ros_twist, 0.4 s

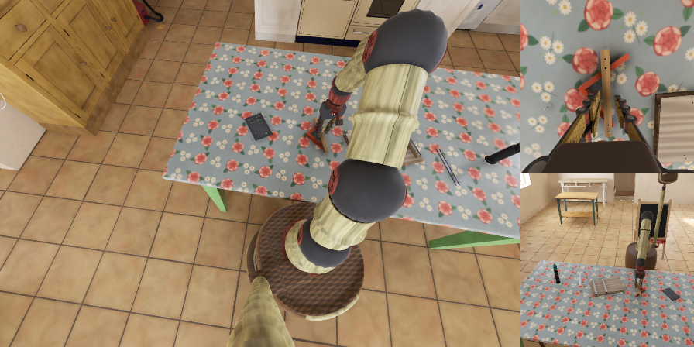R 490 -297 817, 0 -1 -100, -15 -99 0, 29. Base. Camera 33 169 1623, 38 -13 -91, -31 -95 0

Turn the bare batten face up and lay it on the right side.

twist: {linear: {x: 0.001, y: 0.002, z: -0.026}, angular: {x: 0.00, y: 0.00, z: 0.00}}
gripper: {position: 0.028}
cmd_vel: {linear: {x: 0.000, y: 0.000}, angular: {z: 0.000}}
